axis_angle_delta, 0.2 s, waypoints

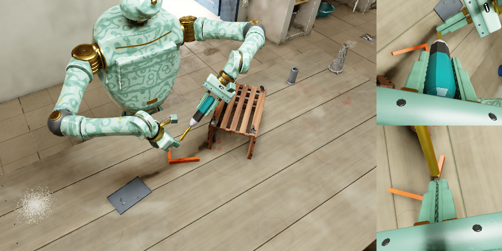R 541 -88 169, 0 60 -80, 100 -1 0, 2. L 543 31 286, 0 -67 -74, -71 -52 48, 29. Base. Camera 1195 -448 1038, -59 37 -72, 53 85 1

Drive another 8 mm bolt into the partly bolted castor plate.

right position: 0.0 0.0 0.0; gripper: 0.0
left position: 0.0 0.2 -0.5; rotation: -1.00 -0.01 0.00 1.8; gripper: 0.0
base: 0.0 0.0 0.0
